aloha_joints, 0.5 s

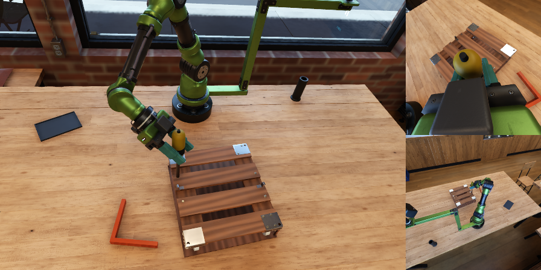R joints 52 19 18 111 31 82 -146, 397 -70 209, 41 72 -56, 86 -50 -1, 40. Camera 837 -120 778, -66 14 -74, 12 99 8
[0.909, 0.323, 0.320, 1.933, 0.533, 1.439, -2.550, 0.43]

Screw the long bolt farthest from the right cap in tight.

[0.908, 0.327, 0.321, 1.937, 0.542, 1.429, -2.558, 0.25]
